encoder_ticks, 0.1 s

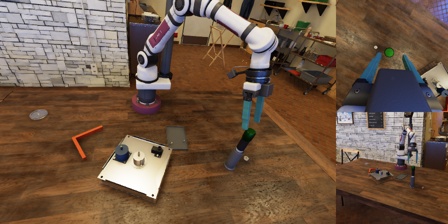R joints -38 31 76 -23 64 -2, 435 310 1011, 30 13 -94, 42 -91 1, 62. Camera 755 -66 1329, -75 20 -62, 17 98 11
1621,2400,2908,1781,2780,2025,62

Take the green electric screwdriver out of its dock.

1615,2408,2897,1787,2779,2018,62
